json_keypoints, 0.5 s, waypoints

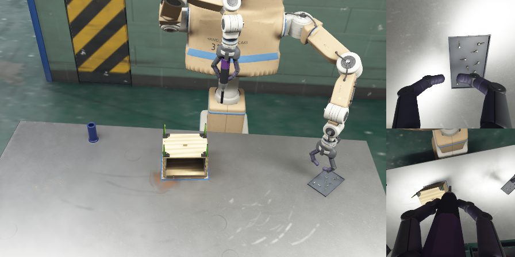R 292 -38 432, -1 -2 -100, 22 97 -2, 26, tips 0 -26 146, 0 17 146. L 411 407 55, 0 0 -100, 71 70 0, 21, tips 0 19 130, 0 -18 131. Base. Camera 1726 -138 1416, -75 -1 -66, -4 100 3
{"right": {"points": [293.1, -35.0, 551.9, 286.9, -60.4, 432.5, 297.3, -15.1, 431.4], "thumb": [0.0, -25.8, 145.7], "index": [0.0, 17.3, 146.0]}, "left": {"points": [410.5, 407.2, 174.8, 425.3, 421.0, 54.8, 396.2, 392.5, 54.9], "thumb": [0.0, 19.2, 130.0], "index": [0.0, -18.2, 130.6]}, "base": [0.0, 0.0, 0.000]}

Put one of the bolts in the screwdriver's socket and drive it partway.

{"right": {"points": [293.0, -35.0, 553.1, 288.4, -53.5, 433.5, 295.6, -22.2, 432.7], "thumb": [0.0, 1.3, 135.4], "index": [0.0, -21.7, 122.0]}, "left": {"points": [410.4, 406.0, 123.6, 425.0, 420.7, 3.7, 396.1, 392.3, 3.6], "thumb": [0.0, 18.7, 130.6], "index": [0.0, -18.5, 130.7]}, "base": [0.0, 0.1, 0.000]}
